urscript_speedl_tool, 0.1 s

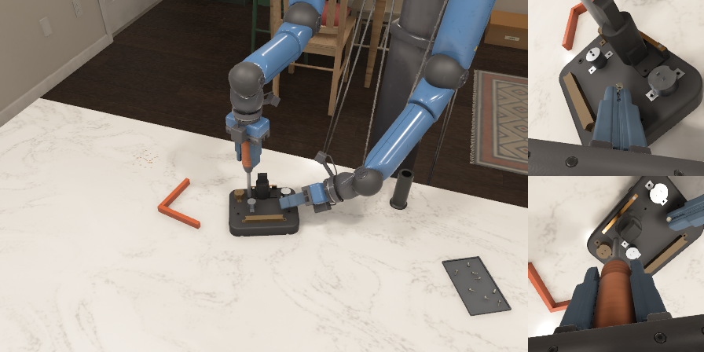R -41 743 879, -1 100 -1, 83 0 -56, 32. L 54 862 837, -85 50 16, 47 59 65, 2. Base. Camera 1674, 0 68 74, 100 0 0

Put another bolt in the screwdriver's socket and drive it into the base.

speedl(in_tool([0.000, 0.000, 0.000, 0.00, 0.00, 0.00]), a=5) # right
rq_move(255) # right
speedl(in_tool([-0.001, 0.008, 0.014, 0.00, 0.00, 0.00]), a=5) # left
rq_move(255) # left
set_base([0.000, 0.000, 0.00])
